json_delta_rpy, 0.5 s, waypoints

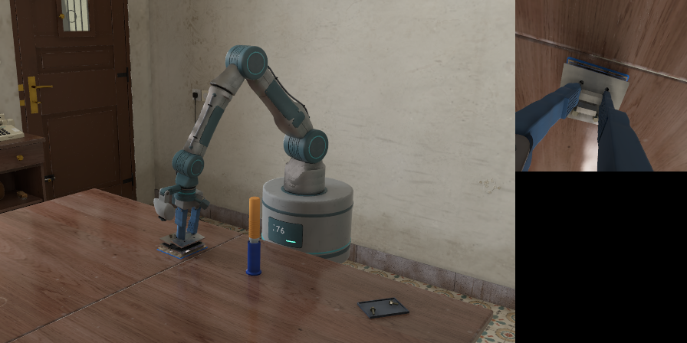R 502 -183 820, 0 -14 -99, 100 -8 1, 34. Base. Camera 1752 979 1505, -79 -55 -27, -57 82 1

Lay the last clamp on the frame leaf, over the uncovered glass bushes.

{"arm": {"position": {"x": 0.0, "y": -0.7, "z": -3.8}, "rotation": {"roll": 0.0, "pitch": 0.1, "yaw": 0.0}, "grip": 0.00}}
